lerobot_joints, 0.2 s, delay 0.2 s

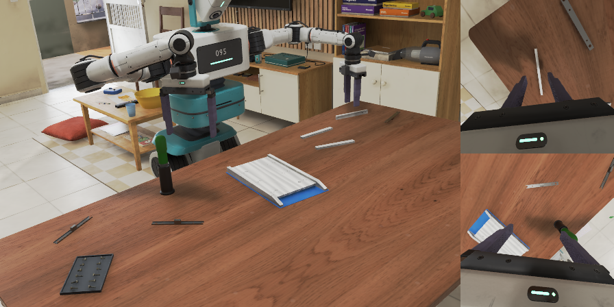R joints 109 67 -89 110 -76 105 -75, 400 -330 224, 0 0 -100, -86 -50 0, 128. L joints 102 106 -104 103 86 -89 -111, 283 577 65, 0 0 -100, 95 -32 0, 56. Torso joints 287. Base. Camera 1553 -1097 722, -73 57 -39, 64 77 -7
{"right_j1.pos": 109.3, "right_j2.pos": 66.9, "right_j3.pos": -88.6, "right_j4.pos": 109.7, "right_j5.pos": -76.1, "right_j6.pos": 105.3, "right_j7.pos": -75.3, "right_grip.pos": 100, "left_j1.pos": 102.5, "left_j2.pos": 106.3, "left_j3.pos": -104.3, "left_j4.pos": 103.5, "left_j5.pos": 86.2, "left_j6.pos": -88.6, "left_j7.pos": -110.9, "left_grip.pos": 44, "t1.pos": 287.1, "forward.pos": 0.0, "left.pos": 0.0, "turn_left.pos": 0.0}

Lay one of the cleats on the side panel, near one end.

{"right_j1.pos": 109.3, "right_j2.pos": 66.9, "right_j3.pos": -88.6, "right_j4.pos": 109.7, "right_j5.pos": -76.1, "right_j6.pos": 105.3, "right_j7.pos": -75.3, "right_grip.pos": 100, "left_j1.pos": 100.4, "left_j2.pos": 106.9, "left_j3.pos": -106.9, "left_j4.pos": 108.2, "left_j5.pos": 85.0, "left_j6.pos": -84.4, "left_j7.pos": -107.1, "left_grip.pos": 24, "t1.pos": 287.1, "forward.pos": -0.1, "left.pos": 0.0, "turn_left.pos": 0.0}
